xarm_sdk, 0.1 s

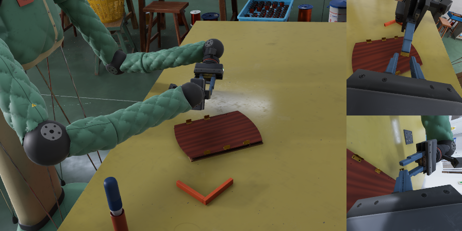R 720 106 908, 0 89 -46, 0 46 89, 0. L 719 137 899, 0 -89 -46, -100 0 0, 32. Camera 1040 -1172 1655, -28 80 -54, 96 28 -9
right.set_servo_cartesian([720.0, 105.5, 908.3, 117.2, 0.2, -179.9])
right.set_gripper_position(0)
left.set_servo_cartesian([719.3, 137.2, 898.5, -179.6, -62.9, -90.2])
left.set_gripper_position(245)

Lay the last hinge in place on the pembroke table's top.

right.set_servo_cartesian([721.2, 102.9, 909.6, 118.7, 0.9, -179.1])
left.set_servo_cartesian([717.5, 162.0, 907.2, -174.8, -60.3, -96.3])
left.set_gripper_position(171)
